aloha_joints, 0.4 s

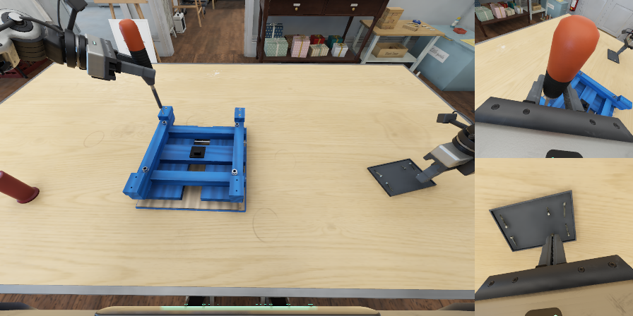R joints 15 74 -18 89 -105 87 -10, 379 -503 32, 0 0 -100, 25 -97 0, 2. L joints 86 61 -87 83 -44 47 -59, 577 227 225, 43 -76 -49, -87 -50 0, 36. Torso joints 347. Base. Head 0 52. Camera 115 0 453, 61 0 -79, 0 -100 0
[1.500, 1.061, -1.512, 1.440, -0.761, 0.821, -1.026, 0.33, 0.263, 1.292, -0.322, 1.560, -1.839, 1.521, -0.174, 0.02, 0.347, 0.000, 0.000, 0.000, 0.001, 0.909]

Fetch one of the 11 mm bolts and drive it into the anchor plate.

[1.491, 1.060, -1.509, 1.437, -0.758, 0.816, -1.035, 0.24, 0.264, 1.291, -0.323, 1.560, -1.841, 1.522, -0.174, 0.00, 0.347, 0.000, 0.000, 0.000, 0.001, 0.908]
